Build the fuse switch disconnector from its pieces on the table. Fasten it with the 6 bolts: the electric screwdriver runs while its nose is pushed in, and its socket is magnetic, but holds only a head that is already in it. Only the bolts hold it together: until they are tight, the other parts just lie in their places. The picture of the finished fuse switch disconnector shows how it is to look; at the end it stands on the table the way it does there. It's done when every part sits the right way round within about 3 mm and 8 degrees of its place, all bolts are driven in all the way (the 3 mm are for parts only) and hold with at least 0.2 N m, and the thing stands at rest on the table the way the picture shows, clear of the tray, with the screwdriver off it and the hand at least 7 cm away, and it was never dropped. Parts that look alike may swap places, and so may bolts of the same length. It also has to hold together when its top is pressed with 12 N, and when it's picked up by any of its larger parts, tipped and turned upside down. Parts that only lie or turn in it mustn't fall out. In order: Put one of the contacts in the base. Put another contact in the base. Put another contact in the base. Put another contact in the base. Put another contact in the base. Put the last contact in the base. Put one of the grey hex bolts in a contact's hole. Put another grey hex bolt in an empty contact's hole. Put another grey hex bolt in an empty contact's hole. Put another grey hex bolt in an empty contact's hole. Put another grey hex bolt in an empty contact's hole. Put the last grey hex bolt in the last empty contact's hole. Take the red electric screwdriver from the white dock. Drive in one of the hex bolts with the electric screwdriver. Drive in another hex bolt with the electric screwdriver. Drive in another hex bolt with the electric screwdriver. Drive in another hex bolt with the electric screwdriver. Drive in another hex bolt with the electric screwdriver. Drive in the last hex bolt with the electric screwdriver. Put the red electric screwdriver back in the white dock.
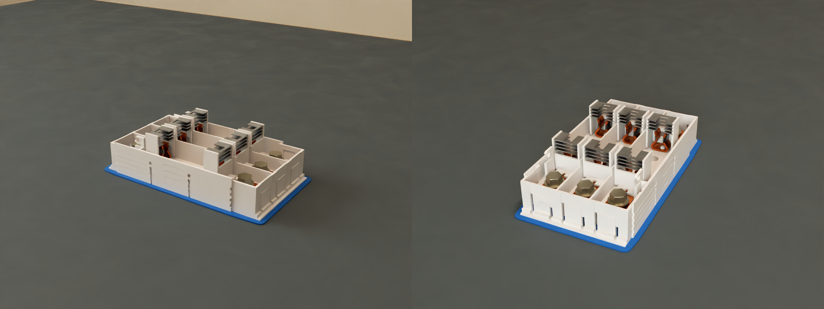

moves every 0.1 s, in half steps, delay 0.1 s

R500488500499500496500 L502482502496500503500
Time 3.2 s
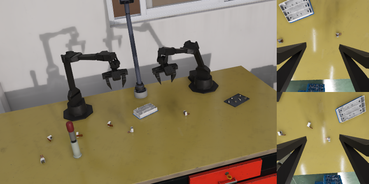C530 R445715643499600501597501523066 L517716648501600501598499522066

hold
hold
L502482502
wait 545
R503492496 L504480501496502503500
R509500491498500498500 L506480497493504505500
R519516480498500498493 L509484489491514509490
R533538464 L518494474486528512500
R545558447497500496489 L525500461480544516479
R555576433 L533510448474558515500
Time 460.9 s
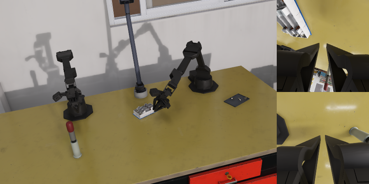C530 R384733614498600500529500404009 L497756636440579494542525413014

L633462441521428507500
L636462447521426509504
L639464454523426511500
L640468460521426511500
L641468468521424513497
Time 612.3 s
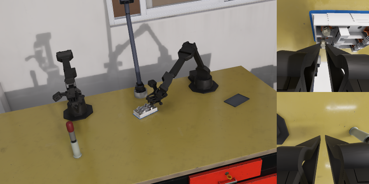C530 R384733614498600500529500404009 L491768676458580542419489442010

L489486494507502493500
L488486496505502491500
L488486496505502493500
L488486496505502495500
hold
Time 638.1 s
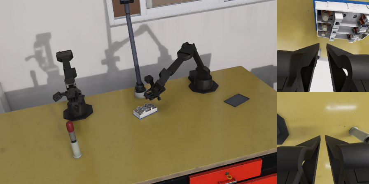C530 R384733614498600500529500404009 L490758676465581548419500442014

R500490498 L491476495499500506500
R498486500494504497510 L487488492505500507492
R493476505488514496500 L472494480516498514500
R484460514481526493514 L454504466531498524485
R475444525473540490500 L444502450540498533500
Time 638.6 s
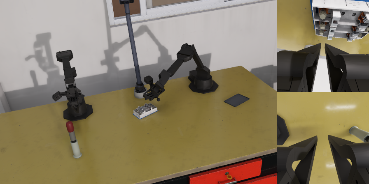C530 R384732614498600498526499403027 L488759675463577552419500442003

R465436536469550488518 L443498442545498540500
R462434541466554485500 L454494448537498537500
R462434547466556483514 L469490460526500530500
R464442546466552483500 L479484475514500520500
R468450544470548484500
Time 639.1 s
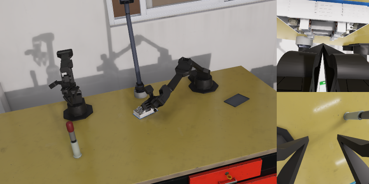C530 R378721622503598478489479403058 L480762666449552569420500440000

R475462535476536487500
R483474524483524492500
R488484513489514494500
R493490505494506497505
hold
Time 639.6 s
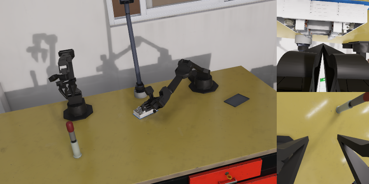C530 R374715628504594466468469411058 L479762665448549570420499441000

hold
R500494500496500499497
hold
hold
hold
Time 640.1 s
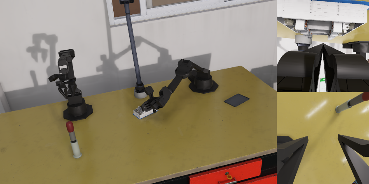C530 R373715628504594465467468411060 L479762665448549570420499441000

R500496500
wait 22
R503494496
R509496491495500495500
R519500478491500493500
R533506466488500486500
R545512451486500482500
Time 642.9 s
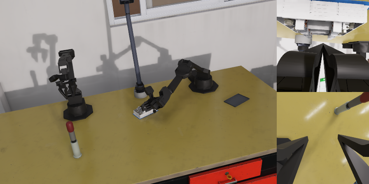C530 R375715626505593463466467412060 L479762665448549570420499441000

R558514441483498478500
R569516432479500473500
R580516426478502467500
R587518421477506461500
R592516415475508456500
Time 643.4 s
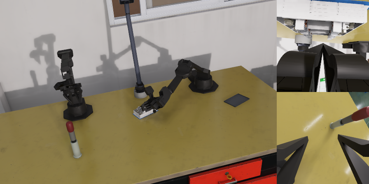C530 R387719614520585452459463417060 L479762665448549570420499441000

R592516413474514454500
R592516415472518450500
R585516418473524448500
R575516421473528446500
R561516423475534446500
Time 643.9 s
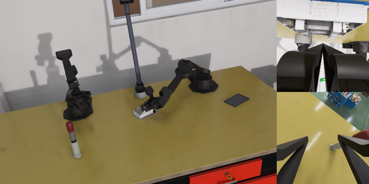C530 R404723597539565435438466429060 L479762665448549570420499441000

R546516429475540448500
R527520435476544450500
R511522445476546454500
R494524455475548460500
R476526465474550466500
